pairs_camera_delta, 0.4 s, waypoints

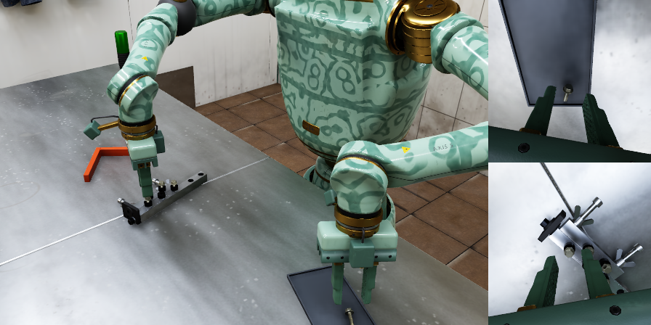R -200 47 978, 1 85 52, -32 -49 81, 30. L 170 209 760, 1 93 35, 100 -2 2, 34. Base. Camera 613, 0 -86 -51

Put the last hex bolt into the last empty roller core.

R: position x=+2 y=+12 z=+6 rotation rx=-0.3 ry=+9.3 rz=+5.6 grip=-16 | L: position x=-1 y=+16 z=+8 rotation rx=+0.0 ry=-0.4 rz=-0.3 grip=-19 | base forward=+0 left=+0 turn_left=+0.0
